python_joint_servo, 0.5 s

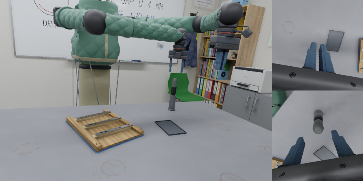R joints 82 -14 -92 85 -98 89 -50, 543 434 261, 0 0 -100, 50 86 0, 58. L joints 94 50 -98 82 93 -85 -153, 899 415 321, -1 -1 -100, -7 -100 1, 8. Torso joints 766. Camera 1452 -152 362, -91 33 -23, 33 94 7
right.servo_j([1.436, -0.252, -1.599, 1.487, -1.710, 1.558, -0.875])
right.gripper.move(0.058)
left.servo_j([1.639, 0.880, -1.704, 1.434, 1.619, -1.490, -2.667])
left.gripper.move(0.008)
torso.move(0.766)

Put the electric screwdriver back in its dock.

finish()
